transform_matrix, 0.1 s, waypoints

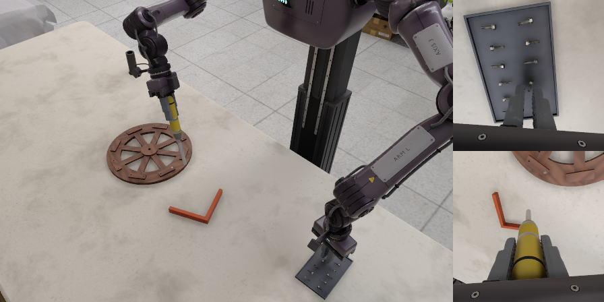R 434 -204 998, 14 43 -89, -86 -40 -32, 29. L 376 374 790, 0 1 -100, -18 -98 -1, 9. Base. Camera 950 569 1739, -50 -51 -70, -71 70 -1
right matrix: 0.493 -0.859 0.138 0.434 -0.812 -0.397 0.428 -0.204 -0.313 -0.323 -0.893 0.998; gripper: 0.029
left matrix: 0.984 -0.178 0.002 0.376 -0.178 -0.984 0.005 0.374 0.001 -0.006 -1.000 0.790; gripper: 0.009
base: 0.000 0.000 0.000

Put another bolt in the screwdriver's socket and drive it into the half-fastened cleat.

right matrix: 0.498 -0.856 0.136 0.435 -0.807 -0.401 0.433 -0.204 -0.316 -0.325 -0.891 0.998; gripper: 0.000
left matrix: 0.960 -0.280 0.001 0.374 -0.280 -0.960 0.004 0.374 -0.001 -0.004 -1.000 0.782; gripper: 0.010
base: 0.000 -0.001 0.000
